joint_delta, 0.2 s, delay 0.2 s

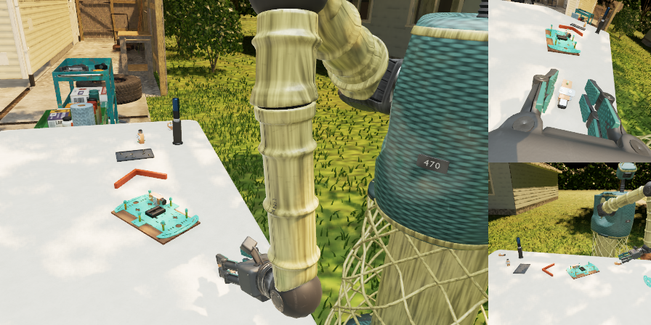R joints 118 -8 13 119 -62 -73 4, 491 -279 61, -27 -88 -39, -96 29 1, 50. Torso joints 631. Base. Camera 983 183 599, -68 -61 -40, -68 73 3

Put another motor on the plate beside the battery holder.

R482502480503482520512500 B500500500
